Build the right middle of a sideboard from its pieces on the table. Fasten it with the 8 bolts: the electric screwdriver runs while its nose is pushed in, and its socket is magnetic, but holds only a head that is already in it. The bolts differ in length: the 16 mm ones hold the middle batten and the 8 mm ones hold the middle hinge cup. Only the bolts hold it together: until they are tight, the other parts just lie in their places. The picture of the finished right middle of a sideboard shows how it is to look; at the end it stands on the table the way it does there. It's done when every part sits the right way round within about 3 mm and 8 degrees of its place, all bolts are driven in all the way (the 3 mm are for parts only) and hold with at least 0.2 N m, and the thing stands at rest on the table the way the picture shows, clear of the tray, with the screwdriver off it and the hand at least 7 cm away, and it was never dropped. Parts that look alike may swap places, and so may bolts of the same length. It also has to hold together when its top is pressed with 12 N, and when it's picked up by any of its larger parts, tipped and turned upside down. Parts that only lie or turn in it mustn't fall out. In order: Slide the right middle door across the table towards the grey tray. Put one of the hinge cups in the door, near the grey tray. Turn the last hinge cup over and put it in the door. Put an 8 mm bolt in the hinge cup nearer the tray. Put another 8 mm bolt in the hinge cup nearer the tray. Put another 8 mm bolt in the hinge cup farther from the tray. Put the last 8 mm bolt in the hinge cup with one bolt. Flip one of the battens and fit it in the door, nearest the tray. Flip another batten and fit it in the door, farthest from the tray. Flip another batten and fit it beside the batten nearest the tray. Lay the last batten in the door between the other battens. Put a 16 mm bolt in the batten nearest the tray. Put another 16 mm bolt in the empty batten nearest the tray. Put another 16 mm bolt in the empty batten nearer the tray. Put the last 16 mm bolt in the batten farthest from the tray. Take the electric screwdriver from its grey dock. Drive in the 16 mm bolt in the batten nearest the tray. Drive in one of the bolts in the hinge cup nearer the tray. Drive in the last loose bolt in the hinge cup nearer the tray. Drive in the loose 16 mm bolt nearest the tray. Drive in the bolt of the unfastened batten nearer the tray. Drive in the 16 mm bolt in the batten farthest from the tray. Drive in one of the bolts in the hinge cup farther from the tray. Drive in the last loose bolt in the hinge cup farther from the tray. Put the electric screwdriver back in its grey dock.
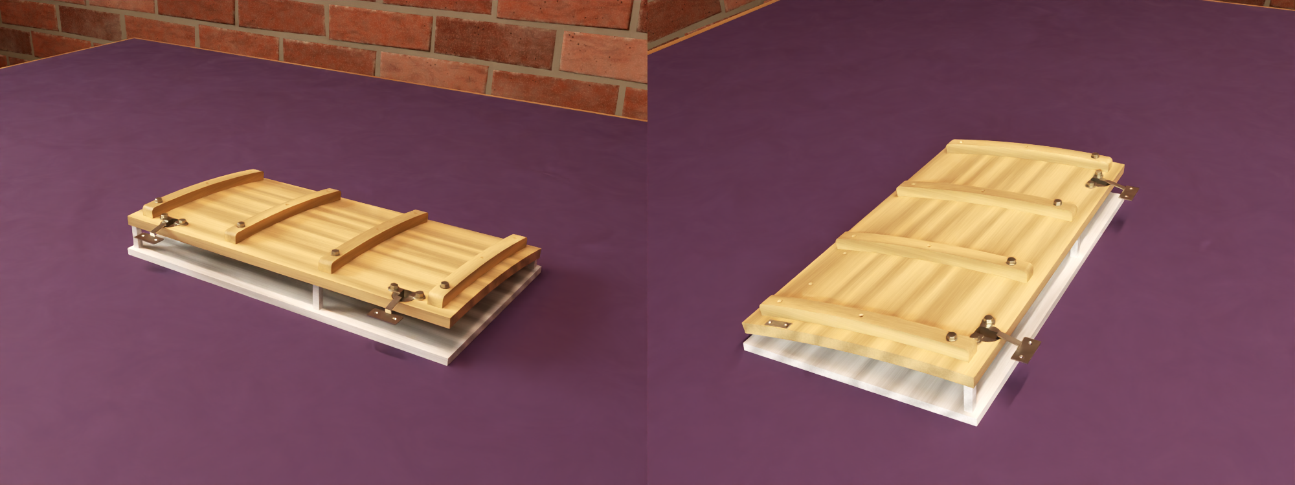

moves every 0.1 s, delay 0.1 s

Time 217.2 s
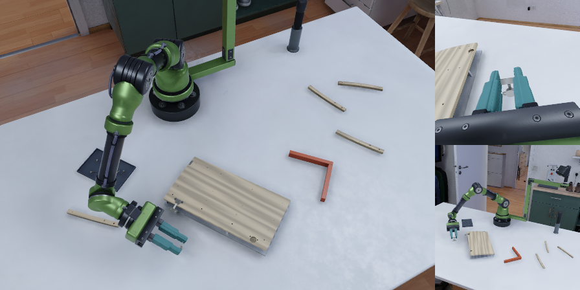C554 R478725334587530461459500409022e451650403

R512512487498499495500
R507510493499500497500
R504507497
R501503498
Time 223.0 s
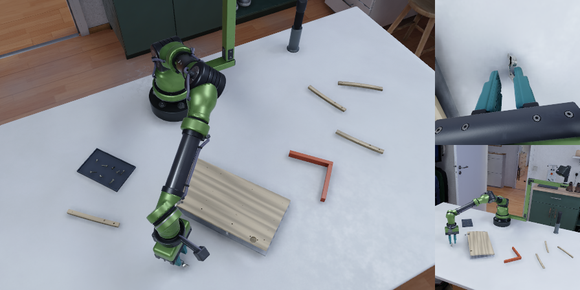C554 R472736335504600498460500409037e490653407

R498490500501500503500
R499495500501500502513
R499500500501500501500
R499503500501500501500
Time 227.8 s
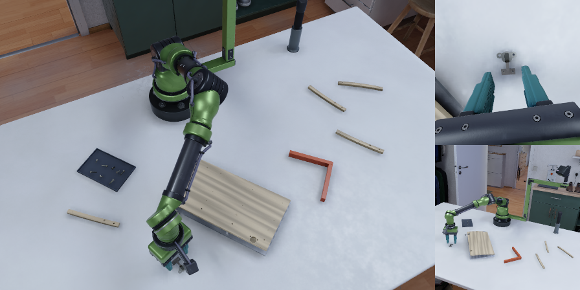C554 R470738334501600500429501430044e492659405

R499508500
R500506500500501500497
R500503500
R500502500500500500497
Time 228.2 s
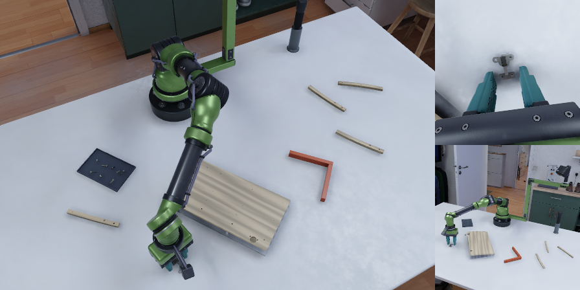C554 R469741334501600500425501434038e492660404

hold
R500502500500500500500
Re494494500
hold
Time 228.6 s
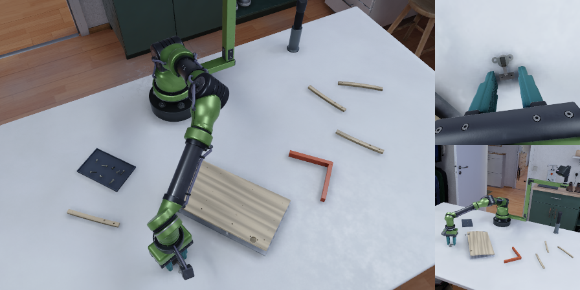C554 R469741334500600500425500434035e491659404

hold
R501502501500500500503
R501502501500500500503
R500502501500500500503
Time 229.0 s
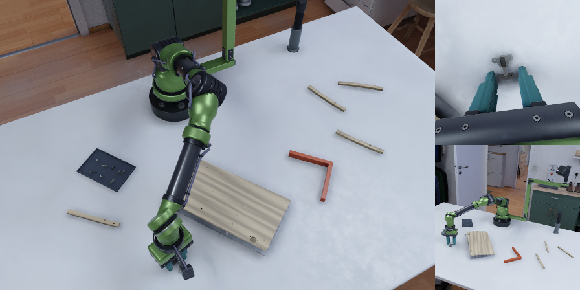C554 R469741334500600500425500434035e491659404

R501502501500499499497
hold
hold
R501502501501500500497
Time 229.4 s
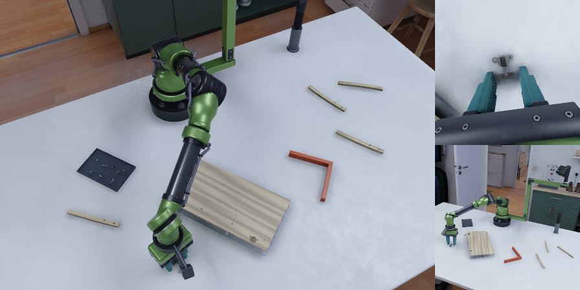C554 R469741334500600500425500434035e490658404

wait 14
R501502500500500500467
hold
hold
hold
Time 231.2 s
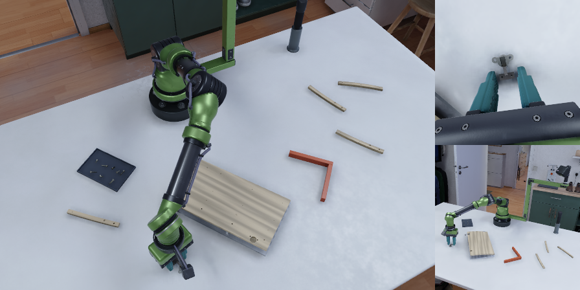C554 R469741334500600500425500434032e490659404

hold
hold
hold
hold
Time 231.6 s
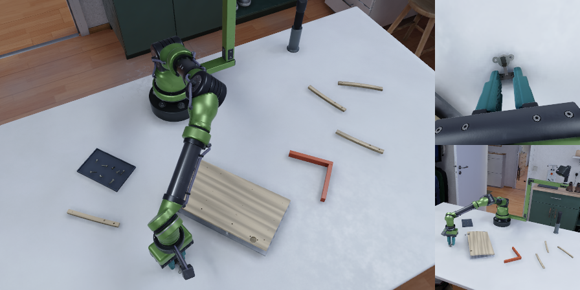C554 R469741334500600500425500434022e490659404

hold
hold
hold
Re497497500
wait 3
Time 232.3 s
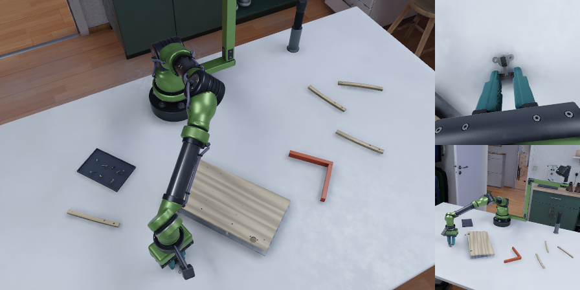C554 R469741334500600500425500434022e490658404

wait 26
R500501500
R500499500
R501495500500498500500
R505488501501493500500
R510482502501487501500
R516479503502480502500
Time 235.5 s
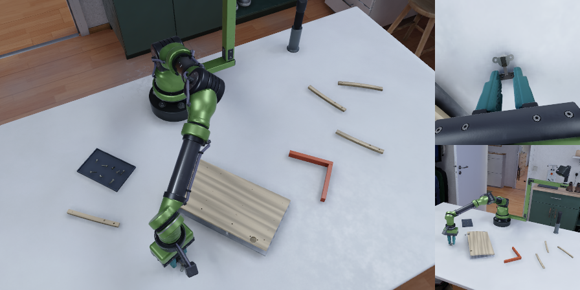C554 R472737334499600501433500426022e490655406

R521480504503473503500
R524483505502468504500
R526486506502465505500
R527489506501464505500
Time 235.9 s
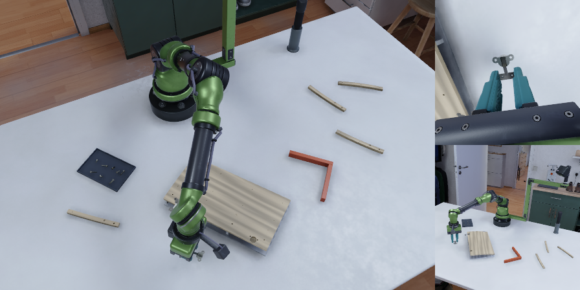C554 R482729336492600502474500403022e493651410

R526490505501464505500
R526491505500464505500
R526492505499464505500
R527493504498464505500
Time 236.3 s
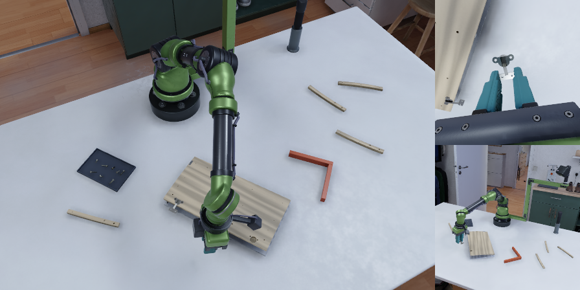C554 R494725339485599495530500405022e498646416

R528496503498464504500
R528500503498465504500
R526502503497468503500
R522505502497473502500
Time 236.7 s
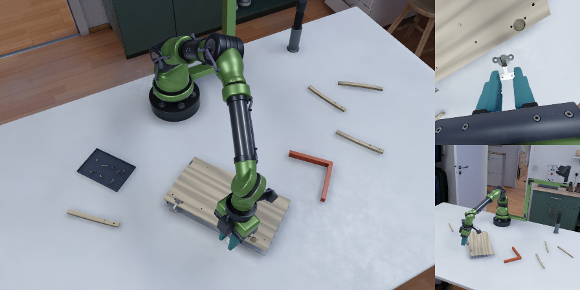C554 R506724340484597483574500433022e501642421

R517506501498479502500
R511506501499487501500
R506505501499493500500
hold
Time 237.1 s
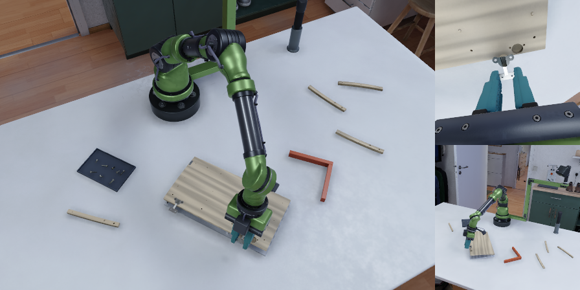C554 R511727340487597477588500452022e502641423

hold
hold
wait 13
R502500499
R506502496
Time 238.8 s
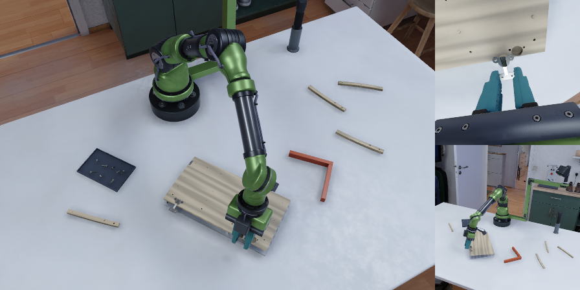C554 R511727340487597477588500452022e502641423

R509504495
R509506495500500501500
R508507496
R505506498
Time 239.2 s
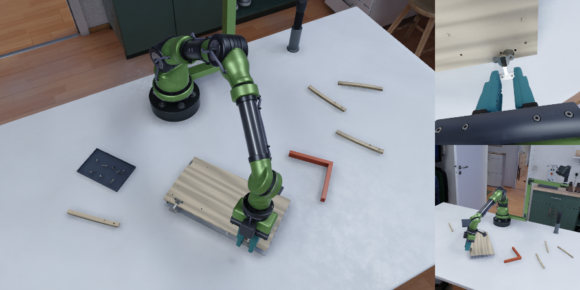C554 R515729338487596477588501452022e504646421

R502504500
R501502502501500499500
R501502502503500498500
R500502501505500497500
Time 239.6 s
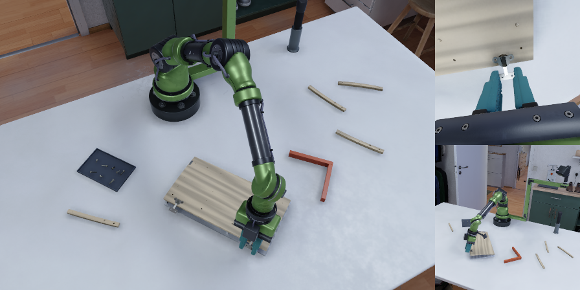C554 R516730338487597478588501452022e504646420

R500503500507500496500
R500503500508500496500
R500503500507500496500
R500503500506500496500
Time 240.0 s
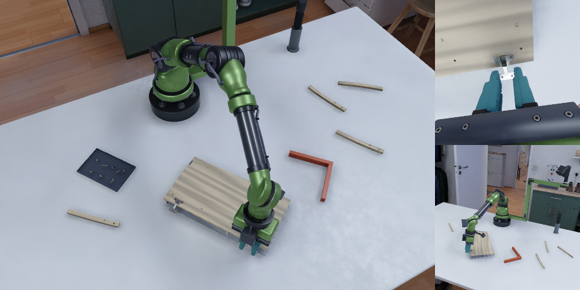C554 R516732338493599489588501452022e500649415

R500503500505500497500
R500504500505500498500
R500504500504500498500
R500503500
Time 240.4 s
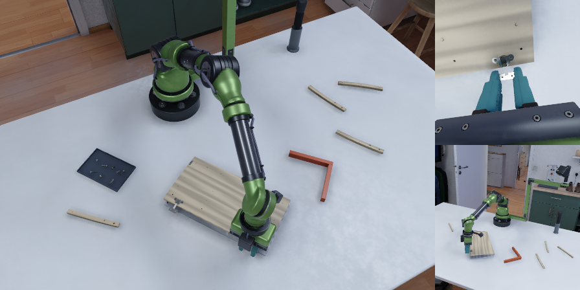C554 R516733338497600497588501452022e498653411

R500502500501500499500
hold
hold
hold
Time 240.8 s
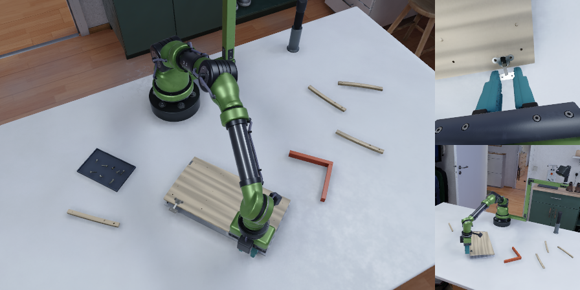C554 R516734338499600498588500452022e497653411

hold
R500500500500500500514
R500500500500500500508
hold
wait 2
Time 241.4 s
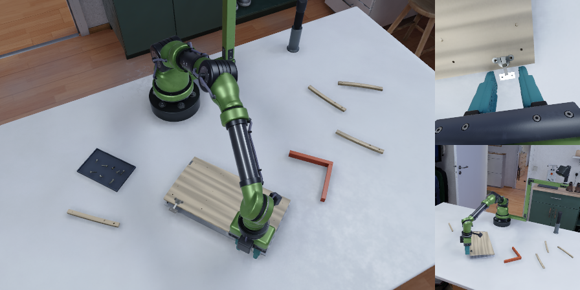C554 R516734338499600498588500452035e497653411

hold
R500499500500500500506
R500496500
R500493500500500500512
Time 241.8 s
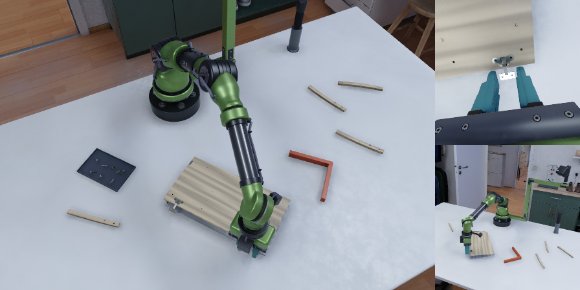C554 R516733338499600498588500452030e497653411

R500492500
R500493500
hold
R500499500
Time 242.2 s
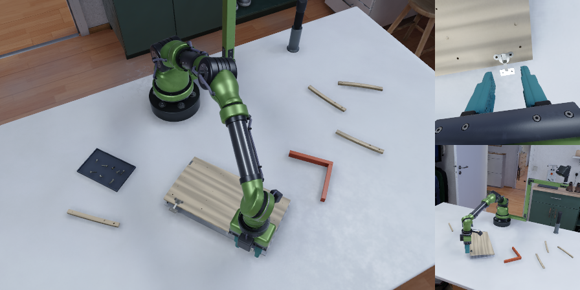C554 R516730338499600498588500452042e497652411

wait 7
Re496498499
hold
hold
hold
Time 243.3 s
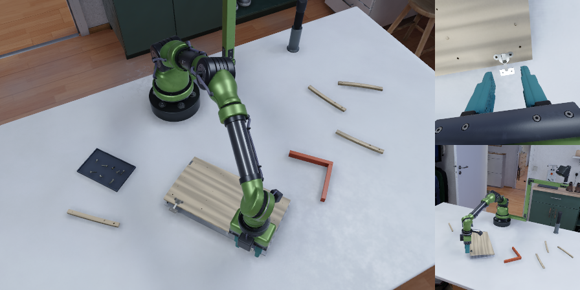C554 R516730338499600498588500452042e496651411

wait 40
R500500500500500501504
R497497501
R494493503
R487487507
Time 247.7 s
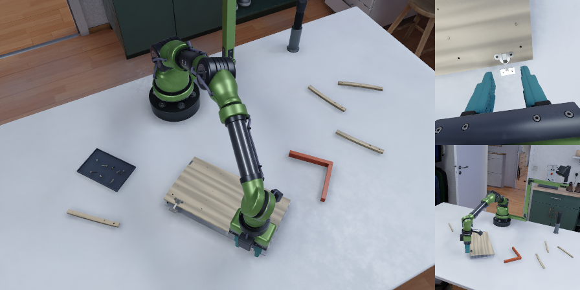C554 R515729338498600498588501452046e496650412

R480483511500500499504
R472481517
R464481523500500500504
R460483526
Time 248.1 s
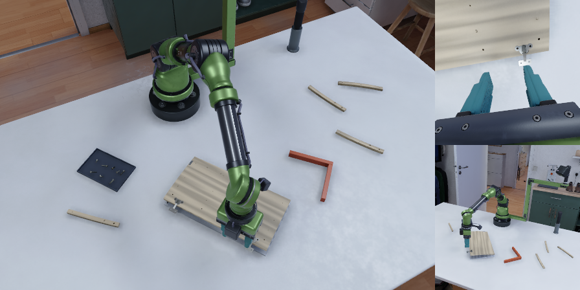C554 R505722345499600498588500452054e490636419

R458486526501500500505
R458488527
R457489528501500500505
R457490529
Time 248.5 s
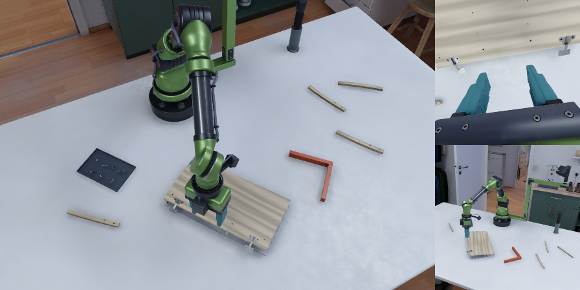C554 R486716357499600498588499452064e480624430

R457491528501500501504
R458492527
R457493527501500500505
R457494527
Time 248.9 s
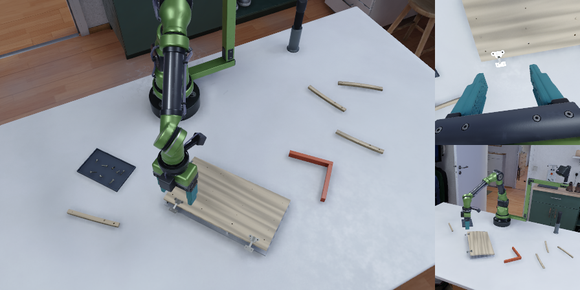C554 R468712370499600498588500453073e472617440

R457496527501500500505
R458498528
R458499531501500500504
R458500531
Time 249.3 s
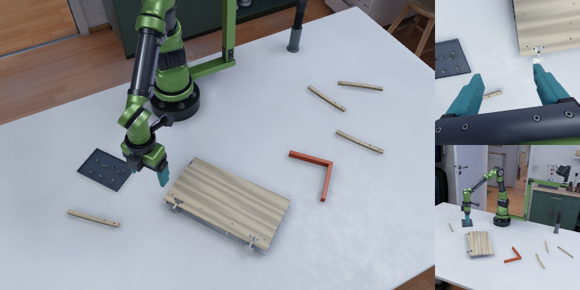C554 R449710382500600499588500453082e464613449

R457501529500500500505
R457502527
R458503525501500501503
R462506524
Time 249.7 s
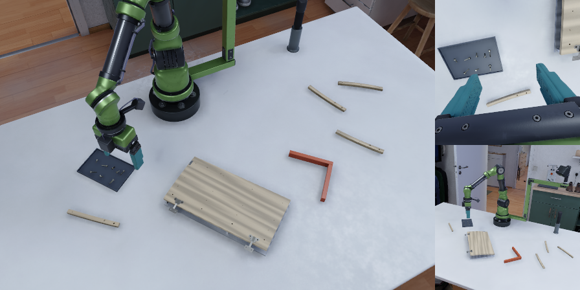C554 R430711395500600499588499453090e460611454

R466509522
R473511518
R481512513
R488510508
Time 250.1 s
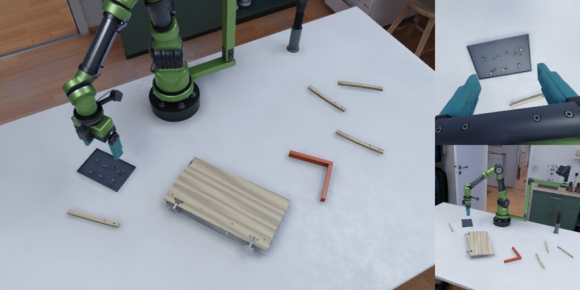C554 R416715404500600500588500453090e457612452

R493508504
R497505502
hold
hold
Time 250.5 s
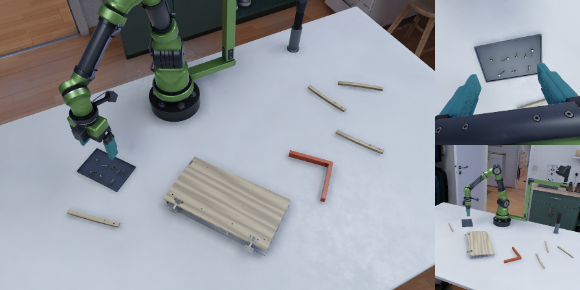C554 R414718406500600500588500453090e457612450

hold
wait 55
R500500501500500499503
R499499501
R498499502500499500486
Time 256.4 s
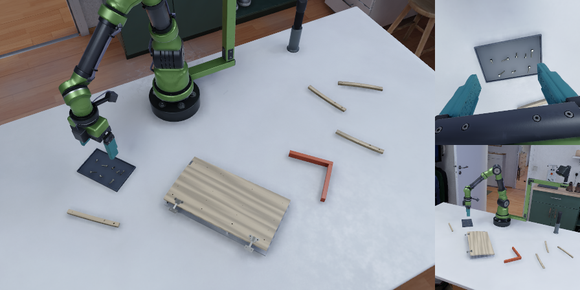C554 R414718406500600500588500453090e456612450

R496502504
R494507506500498500468
R492513508500497500500
R491518509500497500473
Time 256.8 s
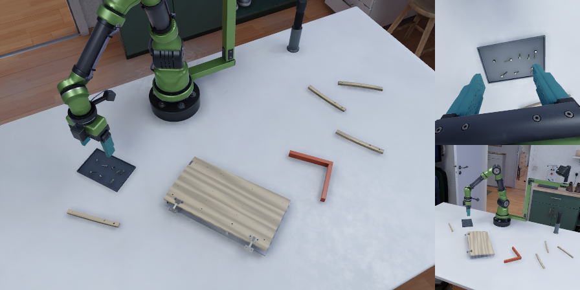C554 R411720408500600500589500455062e455613448

R491523509500497500500
R492525508500498500489
R493523506500498500500
R494520505500498500497
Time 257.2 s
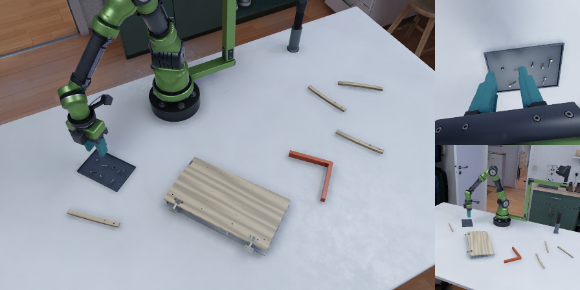C554 R408730412501600500591499459033e451616440

R497514503
R499508502
hold
hold
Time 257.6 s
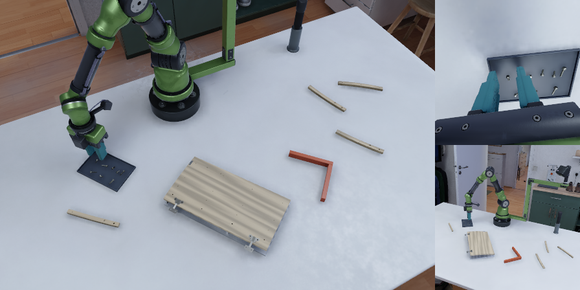C554 R407736413501600500592499460030e449618438

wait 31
R500501500500500500492
hold
R500502501500501500481
R500503501
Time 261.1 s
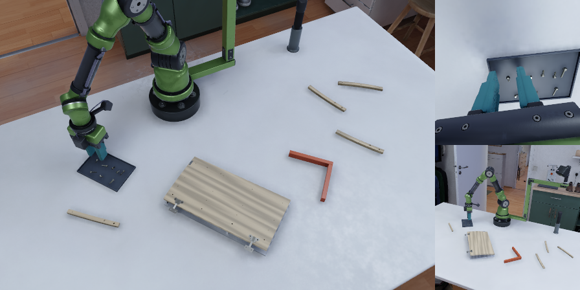C554 R407736413501600500591499460030e449618437

R500503500500501501500
R500503500
R499503500
R499503500
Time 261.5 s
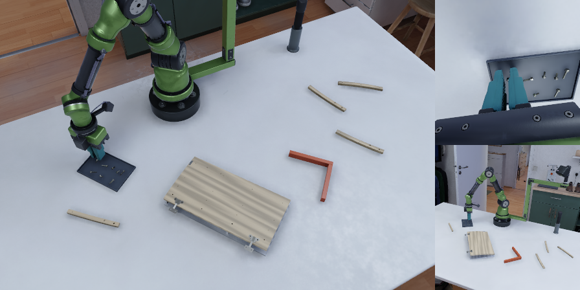C554 R407738414500600500591500458011e448619436

R500503500
R501504500
R500506500
R500507500
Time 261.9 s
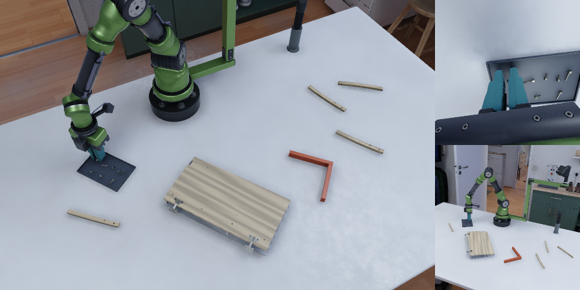C554 R406739413500600500591500458011e447619435

R500505500
R500503500
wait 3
R500502500500500500489
hold
hold
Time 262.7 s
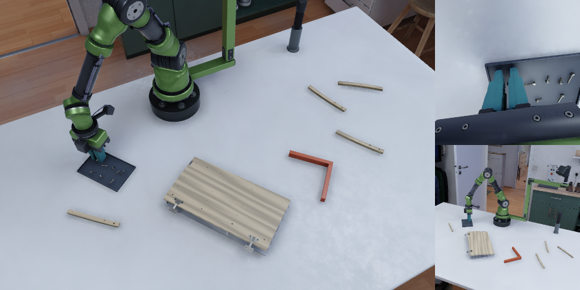C554 R406741413500600500591500459011e447620434

hold
hold
R500500500
R500500500500500500503
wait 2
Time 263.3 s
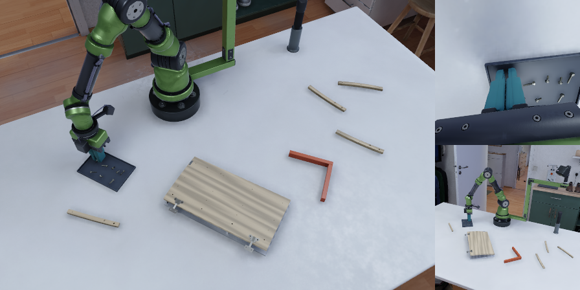C554 R406741413500600500591500459006e447620434

hold
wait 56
R500499500500500500492
R500497500
R502494499501501499500
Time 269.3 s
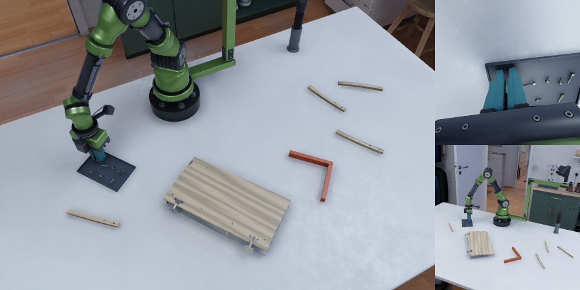C554 R406740413500600500591500459007e447620435

R506489496504503498500
R512483492507506497500
R521479488511511494500
R529478484515516490500
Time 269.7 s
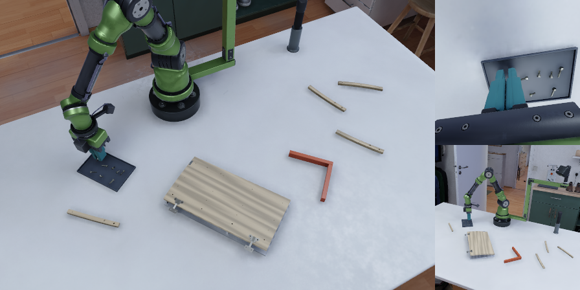C554 R410734411504600507588500452006e453619434

R537481482518519487500
R544484481519521484500
R550486481519522481500
R553488481518523479500
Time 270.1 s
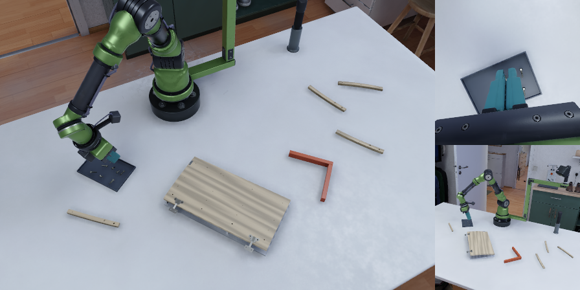C554 R427726403530591529570500428006e455625425

R554490480516524477500
R554492479514524476500
R552495478511524475500
R549497476509523474500
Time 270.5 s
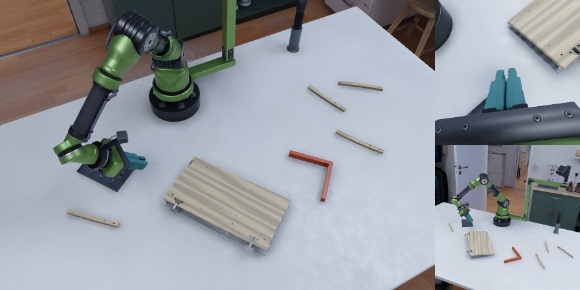C554 R451721394568567530540500408006e452632417

R544500475506522475500
R538503477504520478500
R529505482502515483500
R520507486501511488500
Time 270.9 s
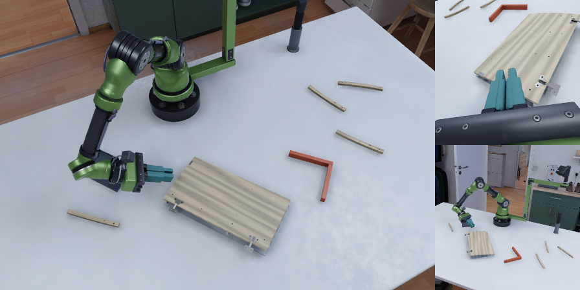C554 R469722384593536510511500401006e449640410

R512507491500507493500
R506505496500504497500
hold
hold
